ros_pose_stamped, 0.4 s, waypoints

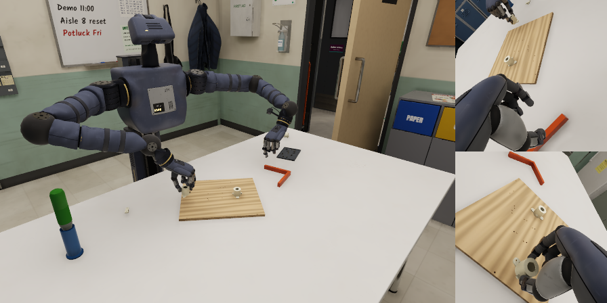R 423 -117 74, 0 1 -100, 50 86 1, 13, tips 14 28 124, 15 67 125, 7 45 63, -10 43 56, -22 42 51. L 469 337 92, 1 0 -100, 0 100 0, 25, tips 15 -19 124, 15 -75 125, 6 -44 75, -10 -40 66, -22 -39 59. Camera 1186 -616 624, -66 63 -41, 69 73 0
right_pose: {position: {x: 0.4230, y: -0.1167, z: 0.0740}, orientation: {x: -0.261, y: -0.965, z: -0.005, w: 0.003}}
right_gripper: {position: 0.0132}
right_thumb: {thumb_x: 0.0142, thumb_y: 0.0276, thumb_z: 0.1237}
right_index: {index_x: 0.0148, index_y: 0.0667, index_z: 0.1246}
right_middle: {middle_x: 0.0067, middle_y: 0.0447, middle_z: 0.0630}
right_ring: {ring_x: -0.0102, ring_y: 0.0427, ring_z: 0.0556}
right_little: {little_x: -0.0218, little_y: 0.0421, little_z: 0.0507}
left_pose: {position: {x: 0.4692, y: 0.3366, z: 0.0920}, orientation: {x: 0.001, y: 1.000, z: -0.001, w: 0.004}}
left_gripper: {position: 0.0250}
left_thumb: {thumb_x: 0.0150, thumb_y: -0.0192, thumb_z: 0.1241}
left_index: {index_x: 0.0155, index_y: -0.0747, index_z: 0.1250}
left_middle: {middle_x: 0.0065, middle_y: -0.0439, middle_z: 0.0745}
left_ring: {ring_x: -0.0097, ring_y: -0.0400, ring_z: 0.0656}
left_little: {little_x: -0.0217, little_y: -0.0394, little_z: 0.0591}

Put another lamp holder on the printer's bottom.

right_pose: {position: {x: 0.4458, y: -0.0418, z: 0.0690}, orientation: {x: -0.130, y: -0.991, z: -0.006, w: 0.001}}
right_gripper: {position: 0.0000}
right_thumb: {thumb_x: 0.0152, thumb_y: 0.0395, thumb_z: 0.1209}
right_index: {index_x: 0.0165, index_y: 0.0551, index_z: 0.1217}
right_middle: {middle_x: 0.0067, middle_y: 0.0448, middle_z: 0.0630}
right_ring: {ring_x: -0.0104, ring_y: 0.0430, ring_z: 0.0554}
right_little: {little_x: -0.0214, little_y: 0.0420, little_z: 0.0506}
left_pose: {position: {x: 0.4701, y: 0.3366, z: 0.0925}, orientation: {x: 0.001, y: 1.000, z: -0.002, w: 0.004}}
left_gripper: {position: 0.0253}
left_thumb: {thumb_x: 0.0152, thumb_y: -0.0199, thumb_z: 0.1241}
left_index: {index_x: 0.0155, index_y: -0.0738, index_z: 0.1249}
left_middle: {middle_x: 0.0065, middle_y: -0.0440, middle_z: 0.0738}
left_ring: {ring_x: -0.0097, ring_y: -0.0400, ring_z: 0.0657}
left_little: {little_x: -0.0216, little_y: -0.0394, little_z: 0.0591}
